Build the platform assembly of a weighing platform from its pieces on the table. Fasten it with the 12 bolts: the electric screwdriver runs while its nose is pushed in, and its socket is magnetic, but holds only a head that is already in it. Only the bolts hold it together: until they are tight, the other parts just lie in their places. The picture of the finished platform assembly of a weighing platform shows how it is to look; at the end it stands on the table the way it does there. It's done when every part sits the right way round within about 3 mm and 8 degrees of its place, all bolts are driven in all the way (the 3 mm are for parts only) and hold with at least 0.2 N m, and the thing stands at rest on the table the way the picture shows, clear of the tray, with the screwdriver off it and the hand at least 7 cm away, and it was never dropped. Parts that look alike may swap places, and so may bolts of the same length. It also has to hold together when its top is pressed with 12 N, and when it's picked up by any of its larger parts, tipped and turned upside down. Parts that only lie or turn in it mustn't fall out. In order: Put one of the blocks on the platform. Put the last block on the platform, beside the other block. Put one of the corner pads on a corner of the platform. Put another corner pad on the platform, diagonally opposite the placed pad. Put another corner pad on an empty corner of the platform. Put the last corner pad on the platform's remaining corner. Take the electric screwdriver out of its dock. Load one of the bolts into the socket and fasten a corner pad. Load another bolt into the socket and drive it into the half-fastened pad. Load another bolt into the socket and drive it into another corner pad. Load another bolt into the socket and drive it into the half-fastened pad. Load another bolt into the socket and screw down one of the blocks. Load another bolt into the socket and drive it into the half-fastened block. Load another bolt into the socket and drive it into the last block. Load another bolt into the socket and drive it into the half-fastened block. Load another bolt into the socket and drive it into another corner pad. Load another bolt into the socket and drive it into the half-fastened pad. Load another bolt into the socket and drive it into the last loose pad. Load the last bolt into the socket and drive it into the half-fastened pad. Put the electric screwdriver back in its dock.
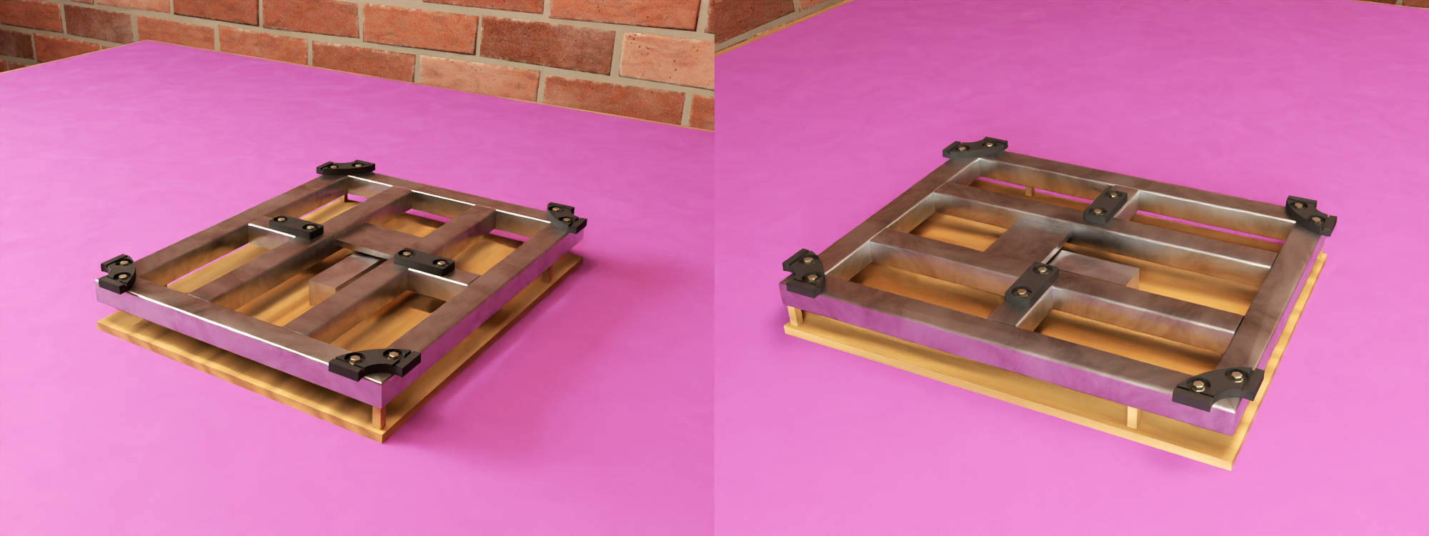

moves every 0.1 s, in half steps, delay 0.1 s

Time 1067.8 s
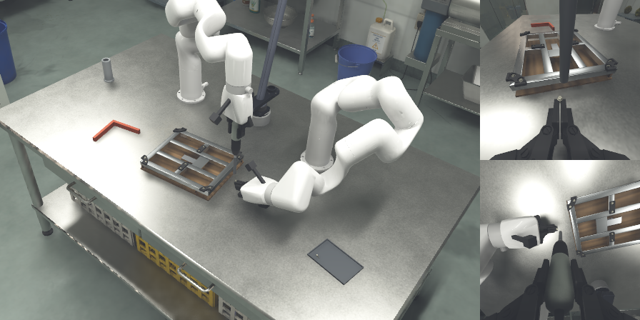C541 R508745563501600499430501571031e470688663 L511799559434540563569500572002e625707554

R508498500
hold
hold
hold
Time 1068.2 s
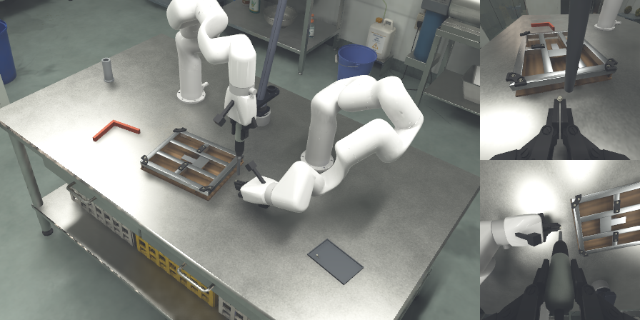C541 R510746563501600499429502570031e471689662 L512799559434540563569500572002e625707554

hold
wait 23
R499500498500494500500
R497502497500484500500
R495508495500466500500
